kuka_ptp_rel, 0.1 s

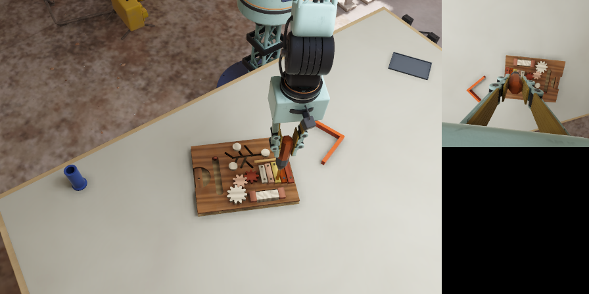R joints 36 52 96 -2 33 -8, 695 -487 217, 0 -1 -100, -46 -89 1, 33. Torso joints 295. Base. Camera 1098 -937 1103, -47 29 -83, 54 84 -1

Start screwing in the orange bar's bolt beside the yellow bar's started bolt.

GRIP(0.0)
